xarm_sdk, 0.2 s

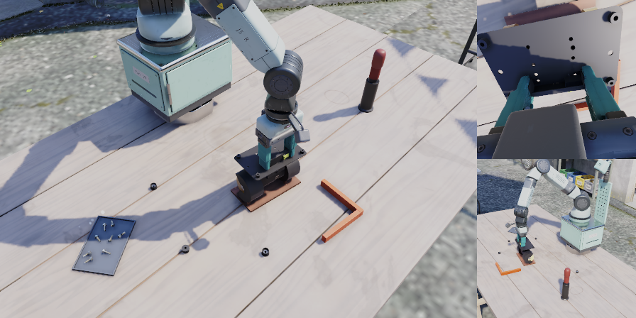R 454 -75 140, 0 0 -100, 15 99 0, 63. Camera 879 -612 814, -51 49 -71, 70 71 -1
arm.set_servo_cartesian([453.5, -75.0, 140.1, 179.9, 0.0, 171.4])
arm.set_gripper_position(574)

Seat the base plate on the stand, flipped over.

arm.set_servo_cartesian([453.6, -75.0, 136.1, 179.9, -0.1, 171.4])
arm.set_gripper_position(484)
